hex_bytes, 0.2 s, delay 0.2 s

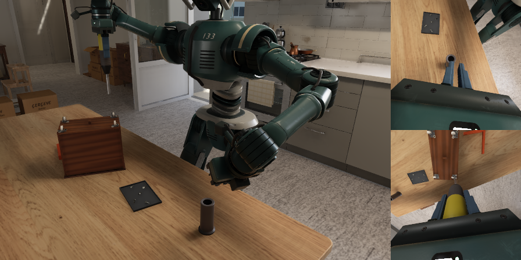R -334 146 1103, -1 100 0, -53 0 85, 37. L 66 382 613, -23 73 65, 94 0 33, 11. Base. Camera 577, 0 38 93, 100 -1 0

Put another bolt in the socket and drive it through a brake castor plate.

8B068E856800800800FDF87B7359A47F17138FFED0800800800
